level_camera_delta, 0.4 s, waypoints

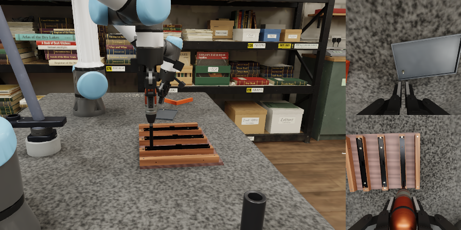R -62 193 767, 1 100 -1, 9 -1 -100, 34. L -49 319 1276, -21 98 6, -32 -1 -95, 6. Camera 379, 0 30 95, 100 -1 0

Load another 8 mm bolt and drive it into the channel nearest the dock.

R500504500500500500466 L500500500500500500502
